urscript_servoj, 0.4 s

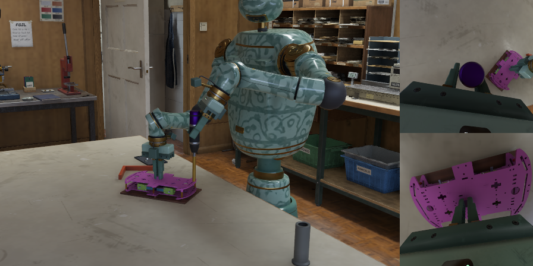R joints 39 -16 -23 63 44 -126 32, 494 -11 63, -2 0 -100, -64 77 1, 7. L joints 62 68 -52 115 92 -82 48, 519 309 296, 52 -20 -83, -34 -94 1, 31. Torso joints 365. Base. Camera 1178 1573 626, -46 -86 -23, -88 47 1
servoj([0.6780, -0.2824, -0.3930, 1.1073, 0.7715, -2.1948, 0.5643]) # right
rq_move(238) # right
servoj([1.0788, 1.1797, -0.9130, 2.0148, 1.6020, -1.4376, 0.8387]) # left
rq_move(182) # left
set_torso([0.365])
set_base([0.000, 0.000, 0.0000])

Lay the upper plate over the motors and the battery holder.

servoj([0.6915, -0.2828, -0.3963, 1.0834, 0.7685, -2.1766, 0.5578]) # right
rq_move(255) # right
servoj([1.0802, 1.1791, -0.9127, 2.0142, 1.6034, -1.4392, 0.8390]) # left
rq_move(205) # left
set_base([0.000, 0.000, -0.0002])
